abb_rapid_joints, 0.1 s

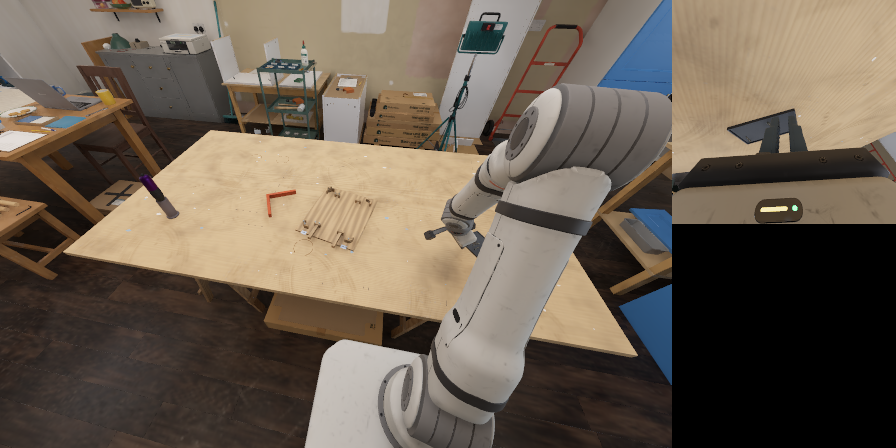R joints 11 26 125 -86 19 135, 555 -167 64, 37 -40 -84, 87 46 16, 12. Torso joints 405. Base. Head 10 48. Camera 1 164 675, 66 12 -74, 18 -98 0
MoveAbsJ [10.7,26.0,125.2,-85.7,19.1,134.6], vmax, fine, tool0;
g_MoveTo 12.1;
Set_torso [405.0];
Set_base [0.0,0.0,0.0];
Set_head [10.5,47.9];

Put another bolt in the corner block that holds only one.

MoveAbsJ [15.3,27.5,124.2,-101.5,19.4,137.0], vmax, fine, tool0;
Set_base [0.1,0.0,0.0];
